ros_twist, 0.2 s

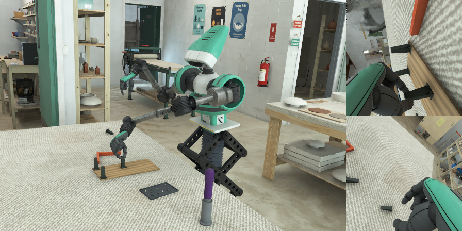R 401 -400 284, 0 0 -100, 100 0 0, 19, tips 15 23 125, 15 71 126, 6 43 74, -10 40 66, -21 39 60. L 620 104 63, -2 82 -58, -100 -2 1, 3, tips 16 -33 124, 16 -56 125, 7 -45 63, -10 -43 56, -22 -42 51. Base. Camera 1165 1543 686, -49 -84 -25, -87 49 5

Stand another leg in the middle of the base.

right_twist: {linear: {x: 0.000, y: 0.000, z: 0.000}, angular: {x: 0.00, y: 0.00, z: 0.00}}
right_gripper: {position: 0.019}
right_thumb: {thumb_x: 0.000, thumb_y: 0.000, thumb_z: 0.000}
right_index: {index_x: 0.000, index_y: 0.000, index_z: 0.000}
right_middle: {middle_x: 0.000, middle_y: 0.000, middle_z: 0.000}
right_ring: {ring_x: 0.000, ring_y: 0.000, ring_z: 0.000}
right_little: {little_x: 0.000, little_y: 0.000, little_z: 0.000}
left_twist: {linear: {x: 0.000, y: 0.000, z: 0.000}, angular: {x: 0.00, y: 0.00, z: 0.00}}
left_gripper: {position: 0.000}
left_thumb: {thumb_x: -0.008, thumb_y: 0.048, thumb_z: 0.013}
left_index: {index_x: -0.007, index_y: -0.044, index_z: 0.016}
left_middle: {middle_x: 0.000, middle_y: 0.000, middle_z: 0.000}
left_ring: {ring_x: 0.000, ring_y: 0.000, ring_z: 0.000}
left_little: {little_x: 0.000, little_y: 0.000, little_z: 0.000}
cmd_vel: {linear: {x: 0.000, y: 0.000}, angular: {z: 0.00}}
